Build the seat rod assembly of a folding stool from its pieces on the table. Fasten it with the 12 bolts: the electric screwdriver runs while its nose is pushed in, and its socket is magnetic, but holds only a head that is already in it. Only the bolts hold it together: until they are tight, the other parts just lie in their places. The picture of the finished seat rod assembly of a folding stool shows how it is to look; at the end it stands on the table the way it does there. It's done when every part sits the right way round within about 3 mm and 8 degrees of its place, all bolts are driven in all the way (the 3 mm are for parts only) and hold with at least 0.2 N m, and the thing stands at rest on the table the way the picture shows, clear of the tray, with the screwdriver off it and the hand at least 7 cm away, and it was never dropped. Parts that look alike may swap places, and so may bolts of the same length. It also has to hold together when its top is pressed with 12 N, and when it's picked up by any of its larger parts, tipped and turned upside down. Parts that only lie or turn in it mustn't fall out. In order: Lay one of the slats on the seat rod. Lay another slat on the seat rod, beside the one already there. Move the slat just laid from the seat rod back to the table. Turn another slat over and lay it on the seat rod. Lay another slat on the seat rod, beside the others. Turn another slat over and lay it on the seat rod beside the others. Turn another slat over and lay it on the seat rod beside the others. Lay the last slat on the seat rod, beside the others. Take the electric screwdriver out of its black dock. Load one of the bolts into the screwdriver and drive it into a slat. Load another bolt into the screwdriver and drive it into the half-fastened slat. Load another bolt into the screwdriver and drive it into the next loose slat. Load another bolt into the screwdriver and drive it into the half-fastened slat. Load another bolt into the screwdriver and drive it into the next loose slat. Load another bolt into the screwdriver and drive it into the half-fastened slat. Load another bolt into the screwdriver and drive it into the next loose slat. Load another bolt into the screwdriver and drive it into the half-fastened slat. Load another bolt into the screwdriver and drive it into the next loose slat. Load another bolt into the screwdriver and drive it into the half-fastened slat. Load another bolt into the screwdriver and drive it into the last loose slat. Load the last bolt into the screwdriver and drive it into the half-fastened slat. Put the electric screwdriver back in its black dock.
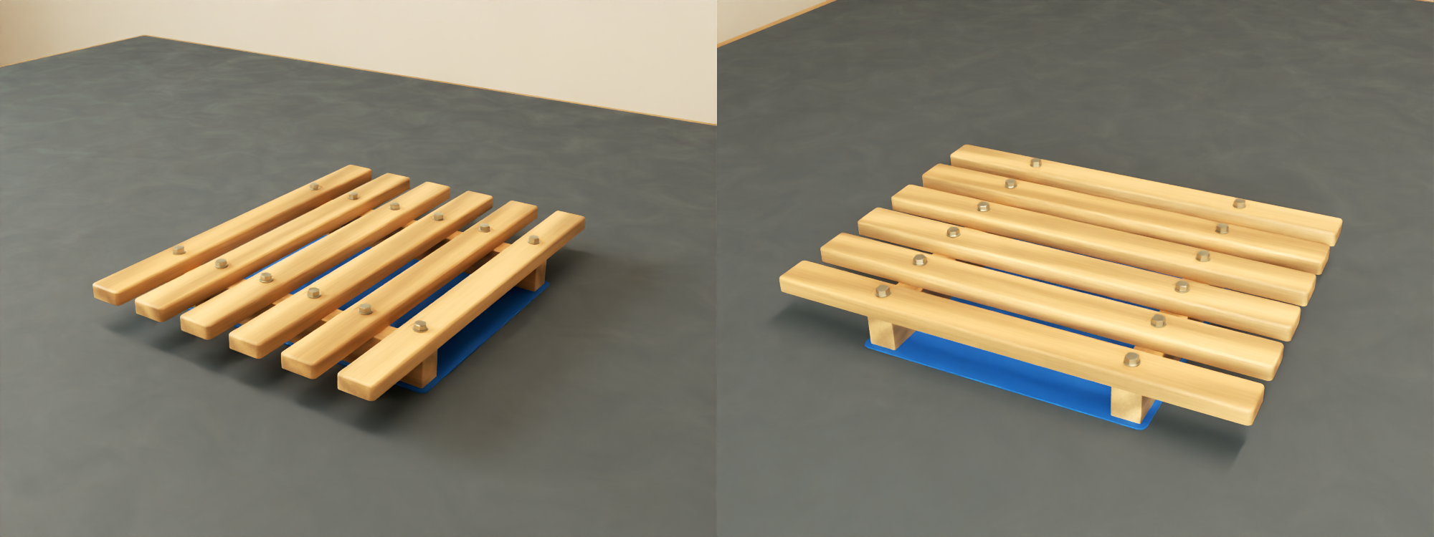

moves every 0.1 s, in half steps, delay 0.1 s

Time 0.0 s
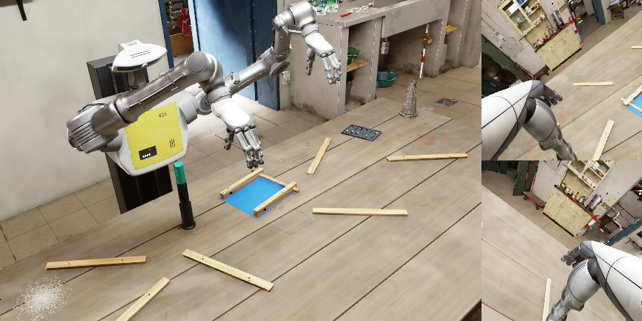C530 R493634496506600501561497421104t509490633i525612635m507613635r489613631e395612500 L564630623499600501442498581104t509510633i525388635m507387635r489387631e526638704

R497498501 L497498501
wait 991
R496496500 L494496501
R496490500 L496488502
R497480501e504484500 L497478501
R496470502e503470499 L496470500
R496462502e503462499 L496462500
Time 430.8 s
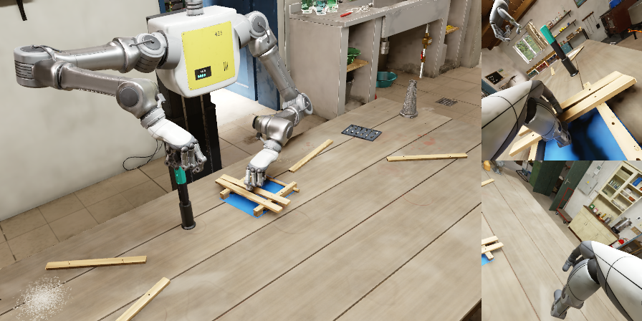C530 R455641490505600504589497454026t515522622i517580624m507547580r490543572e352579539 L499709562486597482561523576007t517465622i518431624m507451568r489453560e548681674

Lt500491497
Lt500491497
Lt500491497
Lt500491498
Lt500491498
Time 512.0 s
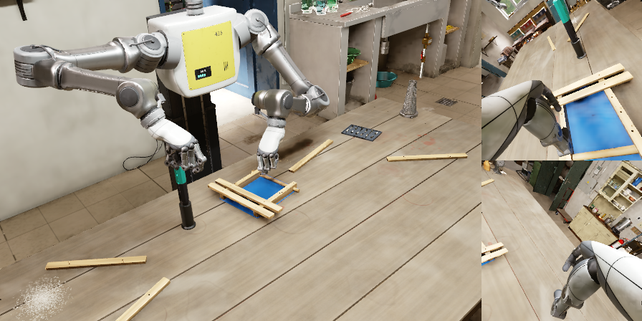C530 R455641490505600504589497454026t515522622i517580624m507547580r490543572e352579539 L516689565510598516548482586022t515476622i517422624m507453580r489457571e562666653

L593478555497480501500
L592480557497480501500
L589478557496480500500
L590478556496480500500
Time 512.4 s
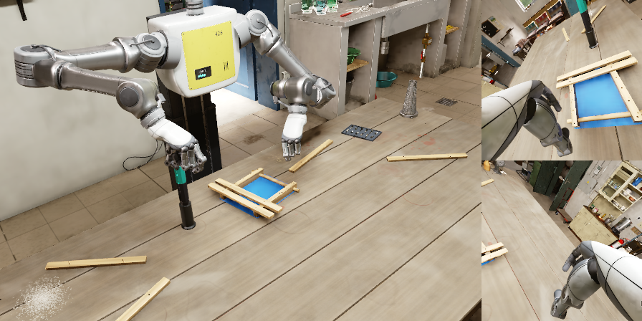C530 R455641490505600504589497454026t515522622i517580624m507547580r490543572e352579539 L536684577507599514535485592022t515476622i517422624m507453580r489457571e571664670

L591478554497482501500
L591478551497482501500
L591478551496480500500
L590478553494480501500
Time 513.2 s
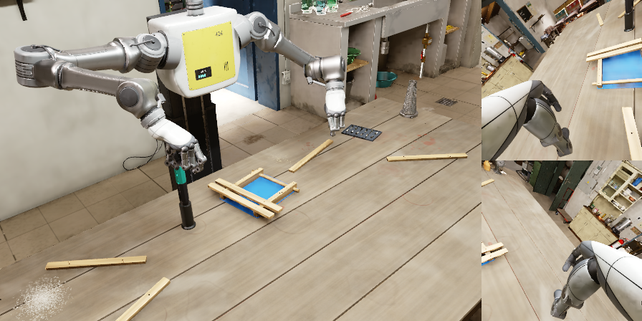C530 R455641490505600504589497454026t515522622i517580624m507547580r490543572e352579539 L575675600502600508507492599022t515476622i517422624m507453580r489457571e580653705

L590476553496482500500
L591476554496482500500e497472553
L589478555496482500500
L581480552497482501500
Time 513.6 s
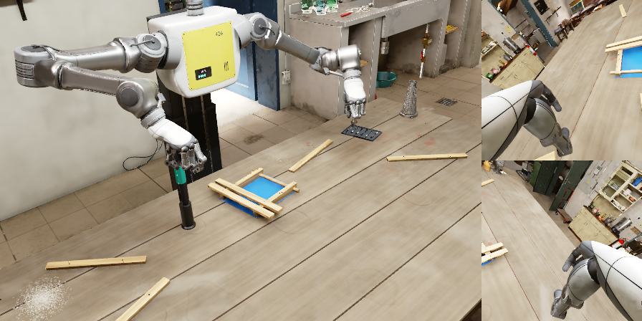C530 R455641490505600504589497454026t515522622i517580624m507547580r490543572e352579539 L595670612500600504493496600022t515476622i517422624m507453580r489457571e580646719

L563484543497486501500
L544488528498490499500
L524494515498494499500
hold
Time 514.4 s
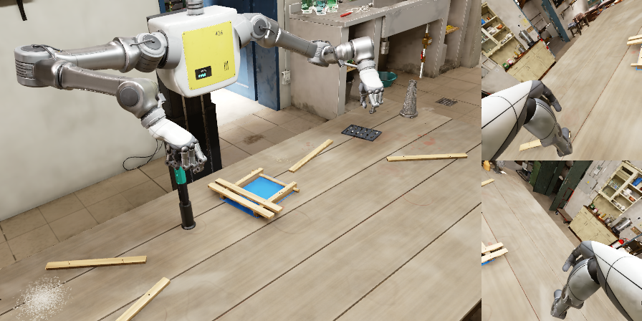C530 R455641490505600504589497454026t515522622i517580624m507547580r490543572e352579539 L610666621500600501482499598022t515476622i517422624m507453580r489457571e580641727

hold
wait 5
B499496500
B498488500
B498479500
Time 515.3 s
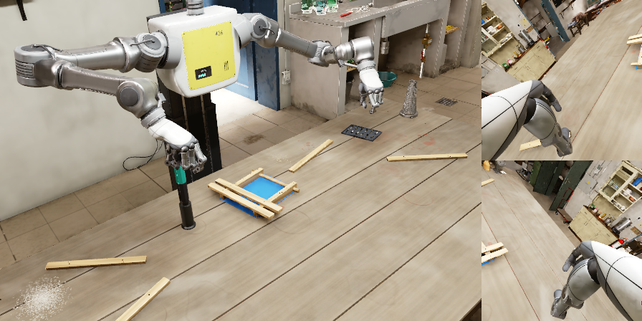C530 R455641490505600504589498454026t515522622i517580624m507547580r490543572e352579539 L610666621500600502482498598022t515476622i517422624m507453580r489457571e579641727

B497471500
B495463500
B494456499
B494449499
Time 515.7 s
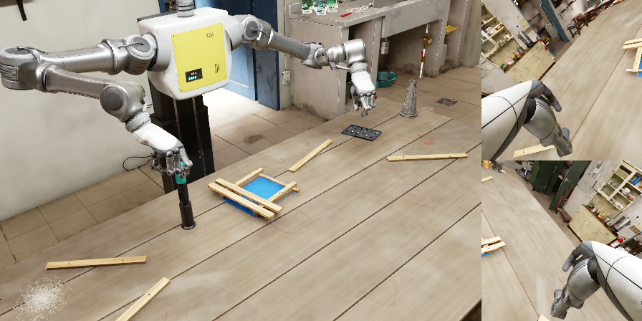C530 R444641484505600504589498454026t515522622i517580624m507547580r490543572e341579533 L600666615500600502482498598022t515476622i517422624m507453580r489457571e569641720

B493444500
B492439500
B491435499
B491432499
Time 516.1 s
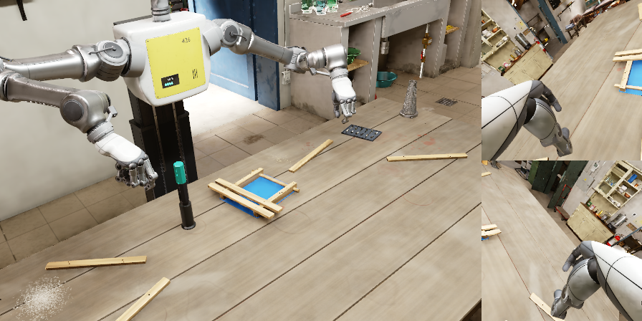C530 R423641472505600504589498454026t515522622i517580624m507547580r490543572e320579520 L579666603500600502482498598022t515476622i517422624m507453580r489457571e548641708

B491431500
B491430500
B491431499
B492433499
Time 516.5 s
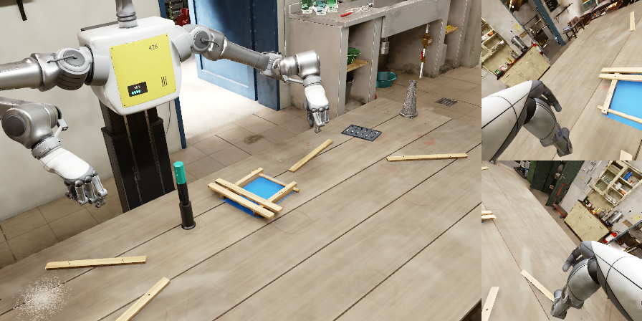C530 R397641456505600504589497454026t515522622i517580624m507547580r490543572e294579505 L552666587500600502482498598022t515476622i517422624m507453580r489457571e522641693

B492436499
B492439500
B493444500
B494451499
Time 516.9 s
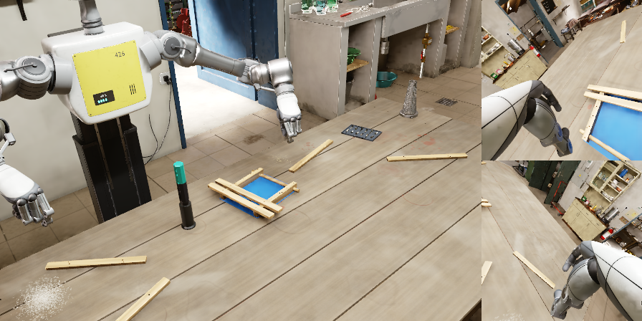C530 R372641441505600504588497453026t515522622i517580624m507547580r490543572e269579491 L527666572500600502482498598022t515476622i517422624m507453580r489457571e498641678

B494457499
B495464500
B497472500
B498481500
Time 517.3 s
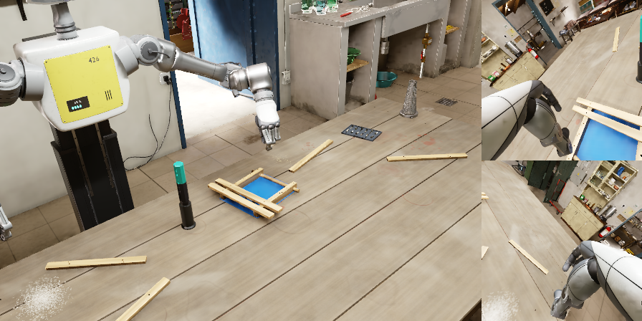C530 R354641432505600504588497453026t515522622i517580624m507547580r490543572e252579481 L510666562500600502482498598022t515476622i517422624m507453580r489457571e481641668

B499490500
hold
hold
hold
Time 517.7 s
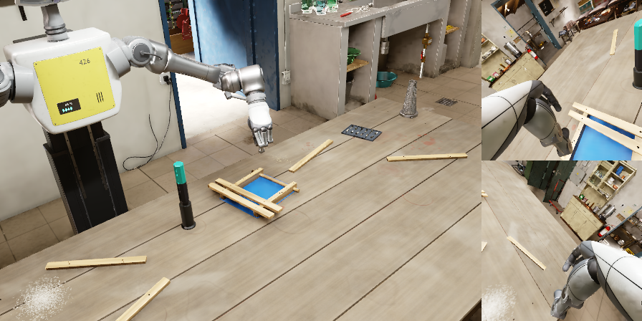C530 R350641429505600504588497453026t515522622i517580624m507547580r490543572e248579478 L506666559500600502482498598022t515476622i517422624m507453580r489457571e476641665

hold
hold
hold
hold
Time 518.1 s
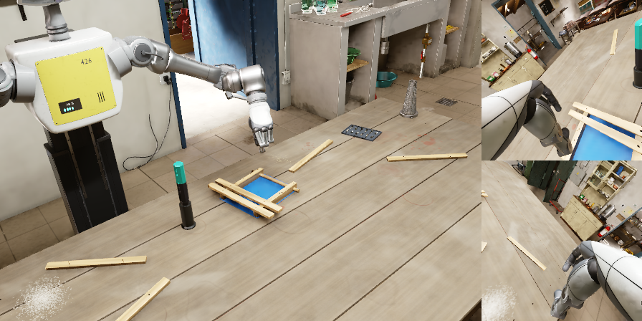C530 R350641429505600504588497453026t515522622i517580624m507547580r490543572e248579479 L506666559500600502482498598022t515476622i517422624m507453580r489457571e476641665

hold
hold
hold
hold
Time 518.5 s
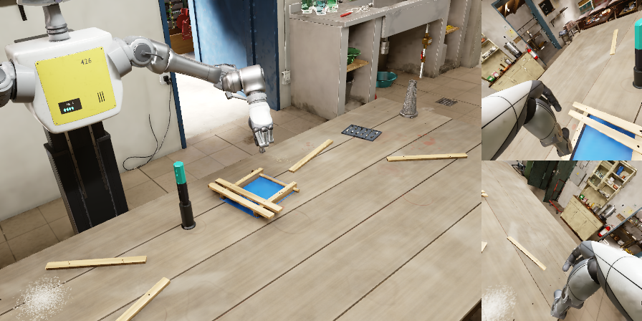C530 R350641429505600504588497453026t515522622i517580624m507547580r490543572e248579479 L506666559500600502482498598022t515476622i517422624m507453580r489457571e476641665

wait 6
Le497514491
Le484546473
Le473572454
Le467578443
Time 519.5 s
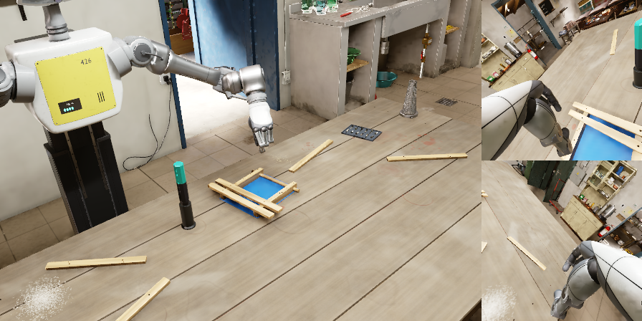C530 R350641429505600504588497453026t515522622i517580624m507547580r490543572e248579479 L506666559500600501482499598022t515476622i517422624m507453580r489457571e475646663

Le466574435
Le464570430
Le465564425
Le464556420
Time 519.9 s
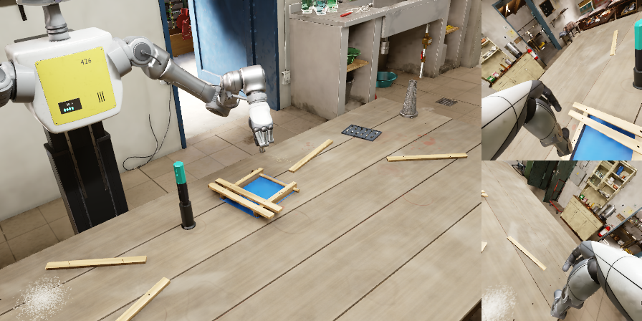C530 R350641429505600504588497453026t515522622i517580624m507547580r490543572e248579479 L506666559500600501482499598022t515476622i517422624m507453580r489457571e467662651

Le471540431
hold
hold
hold
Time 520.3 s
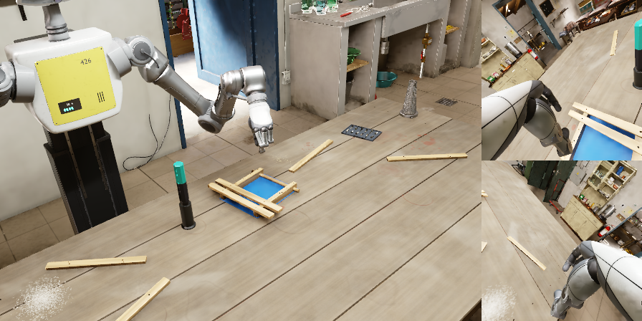C530 R350641429505600504588497453026t515522622i517580624m507547580r490543572e248579479 L506666559500600501482499598022t515476622i517422624m507453580r489457571e461671639

hold
hold
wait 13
R501500503t500501500i500498500 L497500501t500501500i500499500
R507504504i500498499 L489502488499496502500
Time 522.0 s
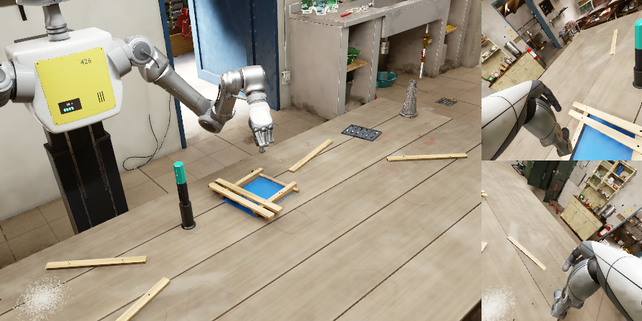C530 R350641429505600504588497453026t515522622i517580624m507547580r490543572e248579479 L506666559500600502482498598022t515476622i517422624m507453580r489457571e461670638

R514510504500502500500t500506499i501494498m500500499r500501498 L477506473497492505500
R524520503t501511498i502489497m500500496r500500497 L461512453494488506500e475524458
R536532504498504499500t501514497i502487496r500500497 L447518435493484507500
R546540506t499498501i499503502m499500502r500500501 L439520425492482509500
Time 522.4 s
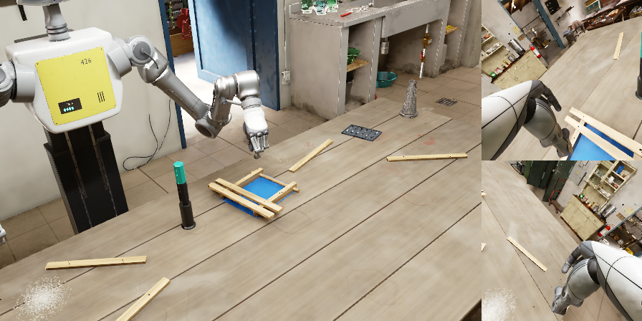C530 R354645430505600504588497452014t516529621i518571621m507548577r490544569e250582477 L500669552496600499475500597024t515477622i517421624m507453580r489457571e458673634

R551544509499504497500m499500502 L438518422491482511500
R555546511499506497500m500500502 L439516425491482511500
R555544511497506498500m500500501r500500501 L441514426491480511500
R555544511497504498500 L439510425491480511500e445522434
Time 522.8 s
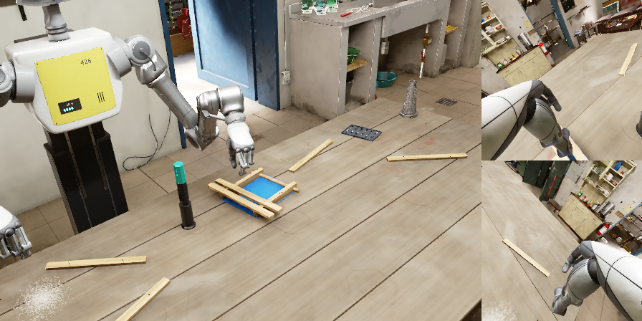C530 R364654431506600503586497449020t516526622i517576624m506547579r489544571e257592470 L488673537490599493464503593024t515477622i517421624m507453580r489457571e449680622

R553544510498504499500 L437508424491482511500
R552546507498506499500m500500501 L437504421491480511500e461510446
R554546509497506498500 L438500419491480511500e482500458
R555546511497506498500 L439498421491482511500e496494466
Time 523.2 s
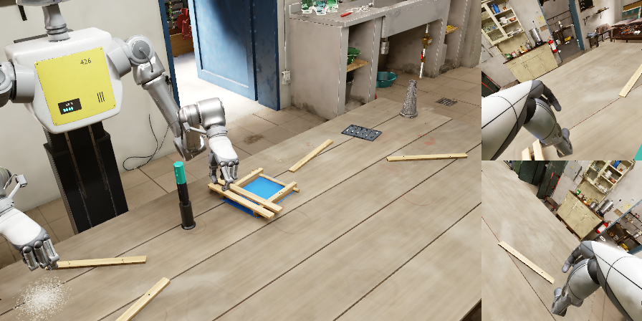C530 R376664432507600502584496446021t515525622i517577624m506547580r489544571e267605466 L474675519483597484449505586024t515477622i517421624m507453580r489457571e438683609

R553548513 L438500422491480511500e499492468
R555546511498504499500 L437502424489480510500e508490472
R554544509499506497500 L438508422488480511500e517486473
R555544507498506496500 L440518423490482512500e508486469
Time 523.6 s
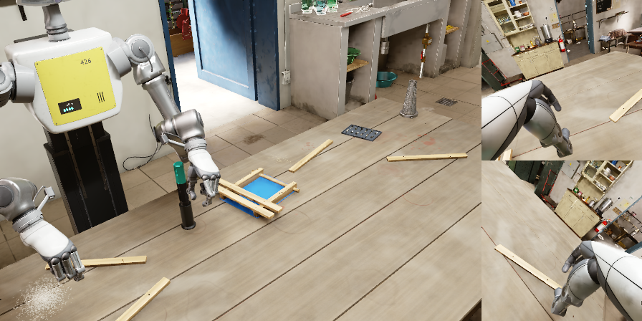C530 R390676434508600501582494443021t515525622i517577624m507547580r489544571e277617463 L458675499478594474435506576024t515477622i517421624m507453580r489457571e438682601

R556546505497504498500 L442526424491482511500e501486465
R555546507498504499500 L439534428491482511500e506486468
R554546509498506499500 L440542431491482511500e513482468
R553544510497506498500 L445546431491482511500e514478464
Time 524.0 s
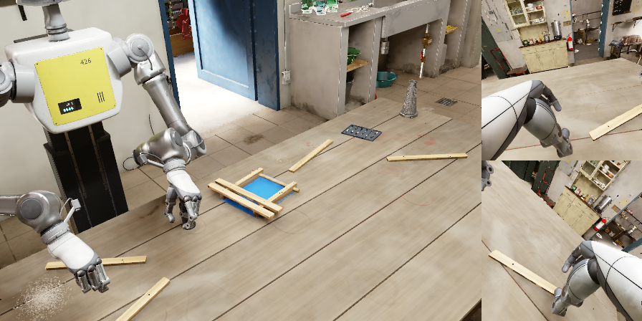C530 R400685434509600501580493440021t515525622i517577624m507547580r489544571e289628464 L446681484475591466426505567024t515477622i517421624m507453580r489457571e440678594

R550544511497504498500 L448548433491484511500e513476458
R538546508 L451556440492484509500e513474458
R525546506498502499500 L459564450493486507500e509476463
R512540503 L476562470494492506500e500490481
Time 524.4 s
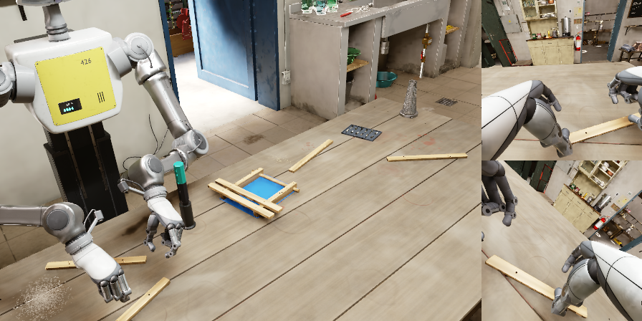C530 R410696435509600499578492438021t515525622i517577624m507547580r489544571e300637466 L434692468474587458418503557024t515477622i517421624m507453580r489457571e442673585

R503534502 L490558489
R501526503 L500546500
R499518502 L503534502
R499508502 L503518502
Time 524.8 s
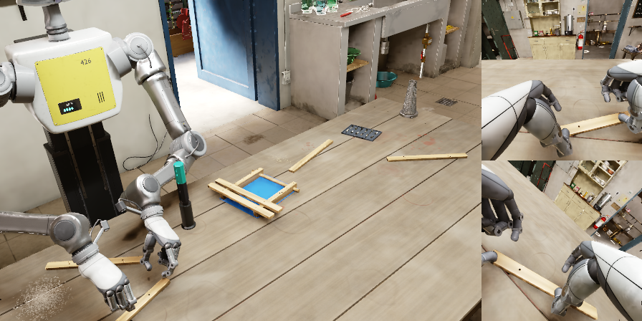C530 R412704436510600499577492437021t515525622i517577624m507547580r489544571e302642468 L430706463473585455416502554024t515477622i517421624m507453580r489457571e441673584

hold
L501500503
hold
R501498503
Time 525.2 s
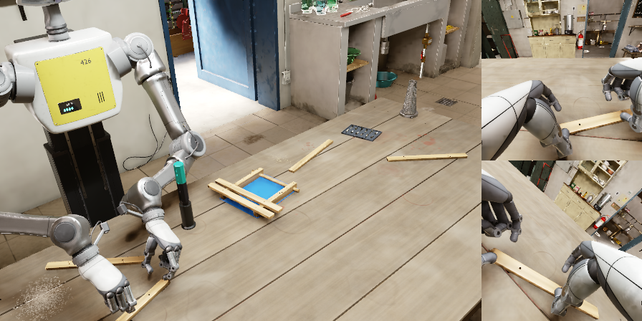C530 R412705435510600499577491437021t515525622i517577624m507547580r489544571e302643469 L430708463473585455416502554024t515477622i517421624m507453580r489457571e440674584

hold
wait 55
R501508503 L501506503
R500520504502502501500 L501520506
R500532504 L501532506498498499500e496504502
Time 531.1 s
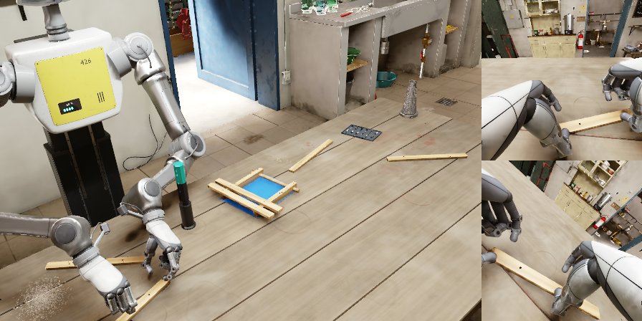C530 R412707436510600499577492437021t515525622i517577624m507547580r489544571e303643469 L430709463473585455416502554024t515477622i517421624m507453580r489457571e440674584

R498536503502500504500 L501536506
R500532504 L501532503
R500522504 L501522503
R500514504 L501512503
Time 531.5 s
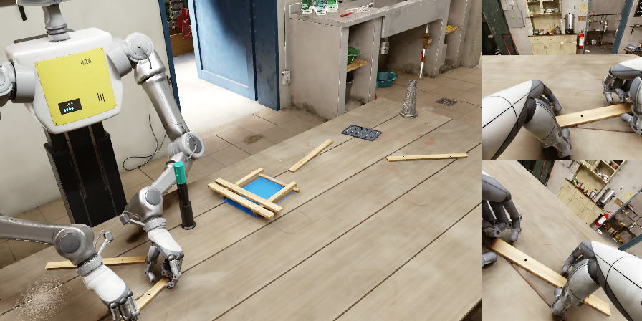C530 R412714436508600501577494437021t515525622i517577624m507547580r489544571e305647471 L431716464474585454415503553024t515477622i517421624m507453580r489457571e438675585

R499508502 L501508503
R502504501
Lt500501501
hold
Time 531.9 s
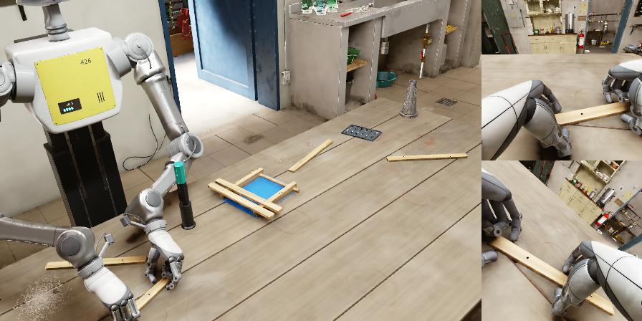C530 R412716436508600500577494437021t515525622i517577624m507547580r489544571e305648472 L430717464474585454415503553023t515476621i517421624m507453580r489457571e437676585

Lt500501501i500501500
Lt500497501i500505500
Lt501496501
Li501505500
Lt501496501i501505500
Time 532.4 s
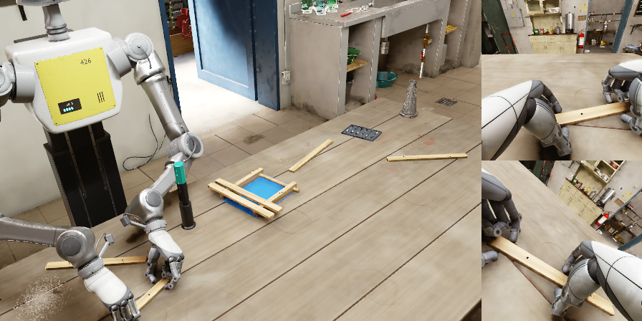C530 R412716436508600501577494437021t515524622i517577624m507547580r489544571e305648472 L430717464474585454415503553019t516474622i517425624m507453580r489457571e438676585

Lt501496501i501505500
Lt501496501i501505500
Lt500496500i500505500
Lt501495500i500505500
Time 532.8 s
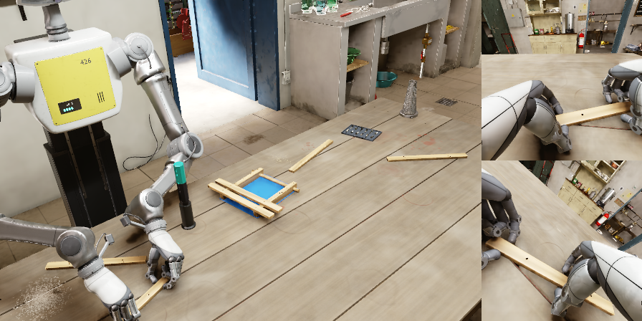C530 R412716436508600501577494437021t515524622i517577624m507547580r489544571e305648472 L430717464474585454415503553013t516471622i518431624m507453580r489457571e437676585

Lt500499500i499501499
Lt500496499i501505497r500500499
Lt501491498i502509496m500500497r500500497
Lt501486496i503514494
Lt501487497m500500496r500500497
Lt501487497m500500497r500500497
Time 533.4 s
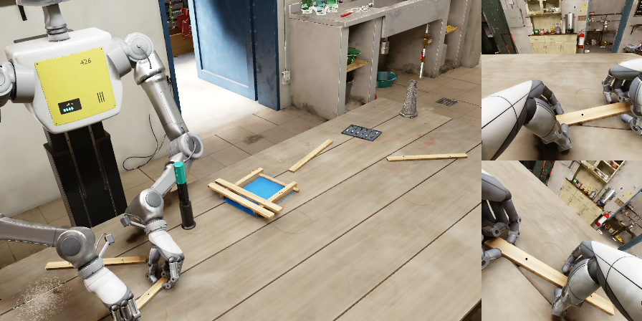C530 R412716436508600501577494437021t515524622i517577624m507547580r489544571e305648472 L431718464474585454415503553010t517469621i519434623m507453578r489457569e437676585

Lt501487497i501512495m500500497r500500497
Rt500501501 Lt501487497m500500497r500499497
Lt501487496m500500497r500499497
Lt501487497m500500497r500499497
